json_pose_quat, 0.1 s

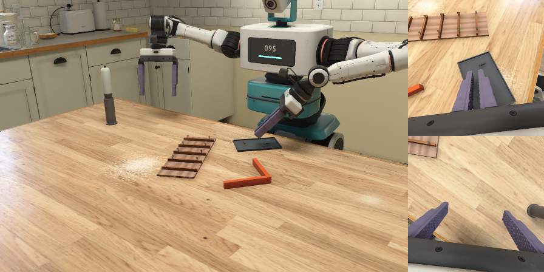R 424 -328 889, 21 11 -97, 46 -89 0, 117. L 399 119 812, 32 -60 -73, -86 -51 4, 11. Base. Camera 1455 799 1275, -71 -62 -35, -65 76 -3
{"right": {"position": [0.424, -0.328, 0.889], "rotation": [0.029, -0.965, -0.234, -0.116], "gripper": 0.117}, "left": {"position": [0.399, 0.119, 0.812], "rotation": [0.196, 0.814, -0.452, 0.308], "gripper": 0.011}, "base": [0.000, 0.000, 0.000]}

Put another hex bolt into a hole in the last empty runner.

{"right": {"position": [0.424, -0.327, 0.889], "rotation": [0.028, -0.965, -0.234, -0.115]}, "left": {"position": [0.374, 0.133, 0.802], "rotation": [0.221, 0.772, -0.495, 0.332]}}
